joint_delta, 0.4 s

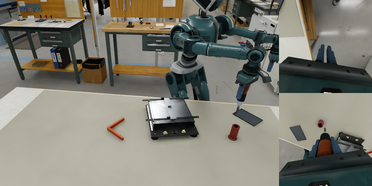R joints 101 38 -96 54 -82 99 16, 582 -338 296, -6 0 -100, 0 -100 0, 34. L joints 63 52 -57 106 77 -105 78, 449 260 207, 0 0 -100, -50 87 0, 10. Torso joints 409. Base. Camera 963 -1201 822, -69 49 -53, 58 81 -2

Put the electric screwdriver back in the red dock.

R454484498530493449552466 L500501500501500500500501 B500500500
